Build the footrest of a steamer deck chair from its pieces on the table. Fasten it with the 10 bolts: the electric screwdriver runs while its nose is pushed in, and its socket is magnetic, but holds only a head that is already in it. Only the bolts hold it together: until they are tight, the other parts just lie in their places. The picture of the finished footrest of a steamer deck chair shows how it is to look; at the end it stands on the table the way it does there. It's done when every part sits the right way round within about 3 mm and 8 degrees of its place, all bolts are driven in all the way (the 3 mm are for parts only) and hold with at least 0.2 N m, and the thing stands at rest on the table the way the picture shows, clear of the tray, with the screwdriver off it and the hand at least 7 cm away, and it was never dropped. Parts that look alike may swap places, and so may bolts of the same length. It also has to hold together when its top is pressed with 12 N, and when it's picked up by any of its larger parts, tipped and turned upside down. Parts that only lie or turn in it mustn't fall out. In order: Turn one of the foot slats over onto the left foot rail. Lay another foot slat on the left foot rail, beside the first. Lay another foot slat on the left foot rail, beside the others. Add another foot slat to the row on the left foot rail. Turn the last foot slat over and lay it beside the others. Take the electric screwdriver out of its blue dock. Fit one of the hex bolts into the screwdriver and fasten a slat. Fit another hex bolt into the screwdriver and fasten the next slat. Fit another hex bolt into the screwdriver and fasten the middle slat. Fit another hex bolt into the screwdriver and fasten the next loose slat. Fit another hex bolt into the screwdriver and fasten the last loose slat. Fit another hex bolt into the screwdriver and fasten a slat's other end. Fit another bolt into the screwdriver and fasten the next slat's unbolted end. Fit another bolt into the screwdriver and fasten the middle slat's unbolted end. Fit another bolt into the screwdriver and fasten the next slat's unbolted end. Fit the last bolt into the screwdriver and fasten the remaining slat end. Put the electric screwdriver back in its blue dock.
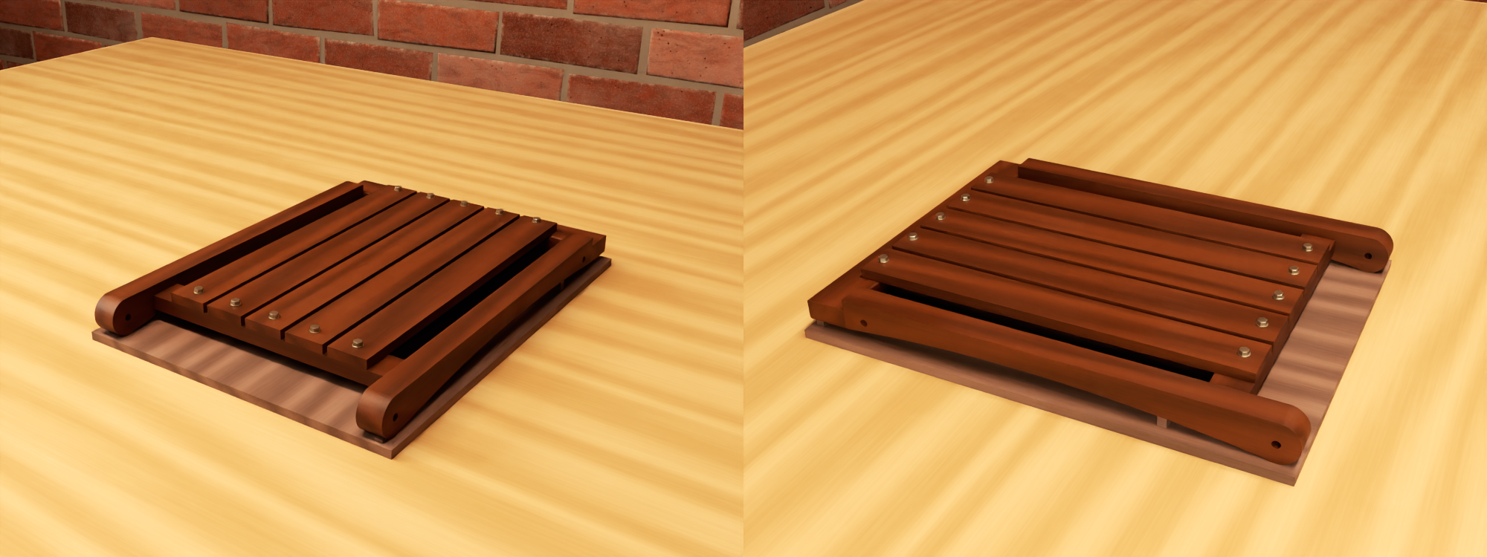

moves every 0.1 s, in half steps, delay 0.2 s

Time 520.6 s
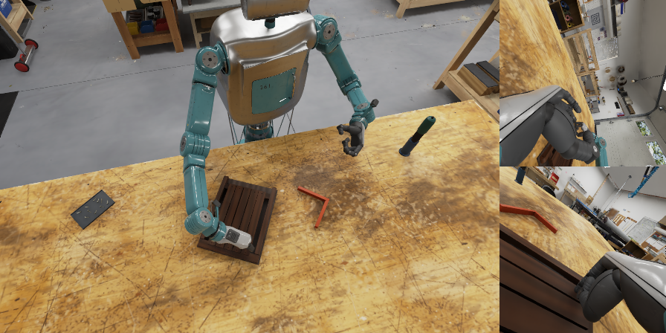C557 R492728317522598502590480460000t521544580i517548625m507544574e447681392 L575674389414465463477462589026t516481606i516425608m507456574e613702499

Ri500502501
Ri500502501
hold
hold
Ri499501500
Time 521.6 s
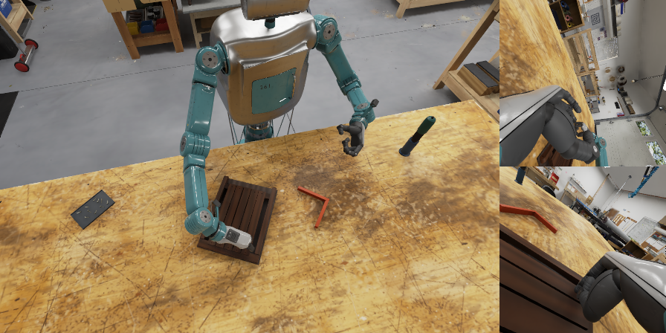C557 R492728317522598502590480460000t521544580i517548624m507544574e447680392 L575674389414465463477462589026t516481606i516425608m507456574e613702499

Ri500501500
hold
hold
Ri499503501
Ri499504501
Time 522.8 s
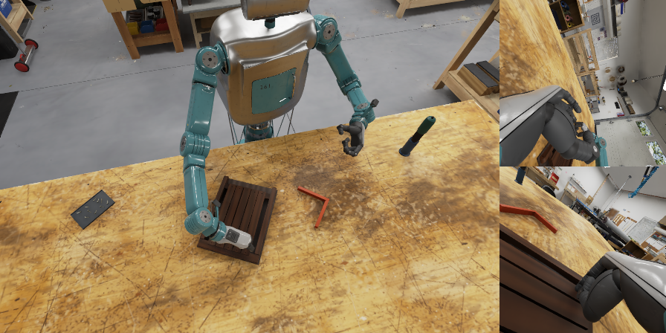C557 R492728316522598502590480460000t521544580i517552626m507544574e447680392 L575674389414465463477462589026t516481606i516425608m507456574e613702499

R501494504
R502490511i501496499
R508488536i500498499
R516492563
R521496584i500501501
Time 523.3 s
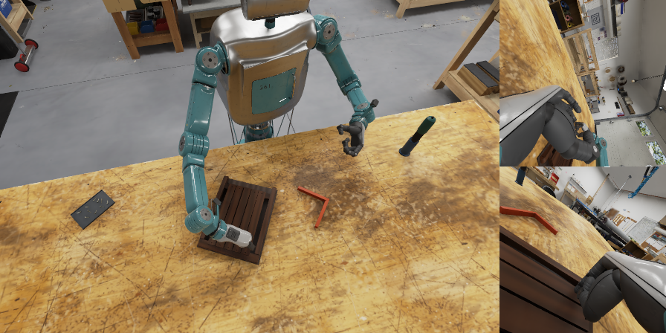C557 R493726320522598501590481460000t521544580i517546624m507544574e443684395 L575674389414465463477462589026t516481606i516425608m507456574e613702499

R524498591i500502501
R525500597i500502501
R524500599
R526500600
R525500593
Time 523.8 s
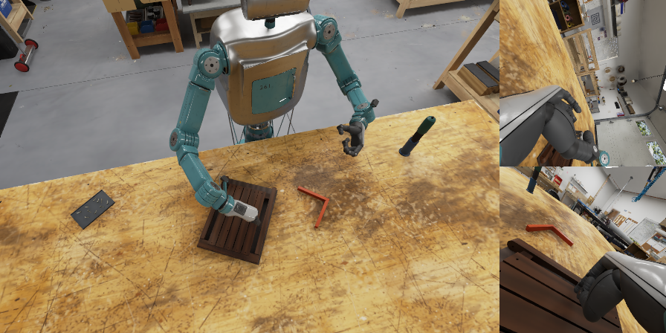C557 R499726344522598501590481460000t521544580i518547624m507544574e430694410 L575674389414465463477462589026t516481606i516425608m507456574e613702499

R522500577
R515500555
R507500530
hold
R500500500
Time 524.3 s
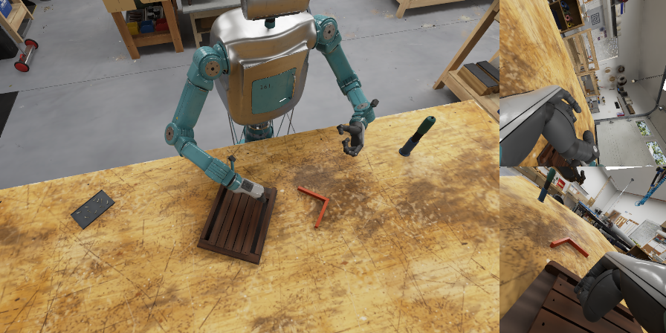C557 R504726362522598501590480460000t521544580i518547624m507544574e424698420 L575674389414465463477462589026t516481606i516425608m507456574e613703499

hold
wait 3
R502502500
R502504502
R500506502
R500506500
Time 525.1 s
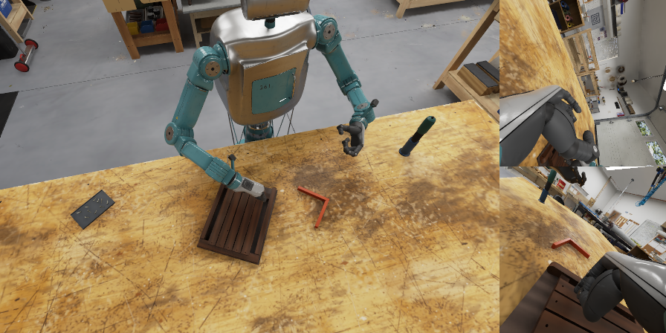C557 R505726362522598501590480460000t521544580i518547624m507544574e424698420 L575674389414465463477462589026t516481606i516425608m507456574e613702499

R500506500
R500506500
R500506500
R500504500
R500504500
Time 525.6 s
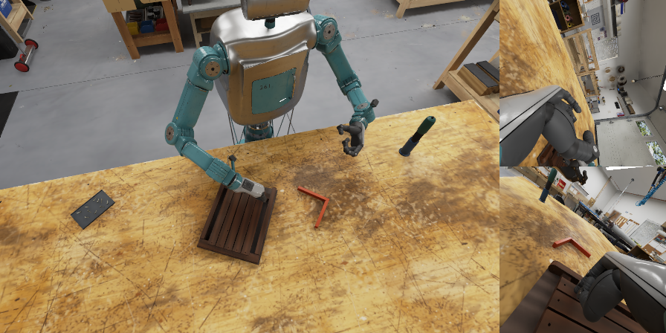C557 R504727362522598502590480460000t521544580i518547624m507544574e424698420 L575674389414465463477462589026t516481606i516425608m507456574e613702499

R500504500
R500500500i499501500
hold
Ri499502501
hold
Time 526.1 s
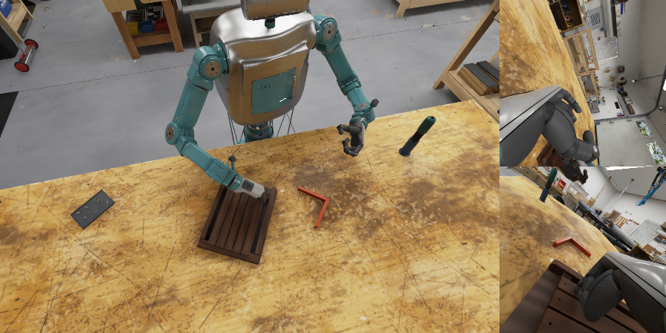C557 R504728362522598502590480460000t521544580i517546624m507544574e424698420 L575674389414465463477462589026t516481606i516425608m507456574e613702499

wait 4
Ri499500500
R500502500i500499500
R502502498i499500500
R504502499i500501500
Ri500501500
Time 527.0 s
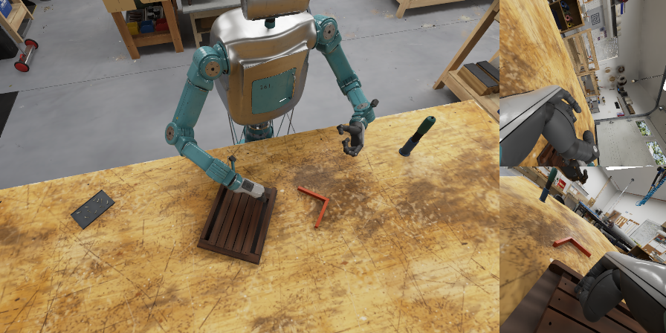C557 R505728362522598501590480460000t521544580i517548624m507544574e424698420 L575674389414465463477462589026t516481606i516425608m507456574e613702499

R504502501
R504502501
hold
R502502498i499503501
R504502499
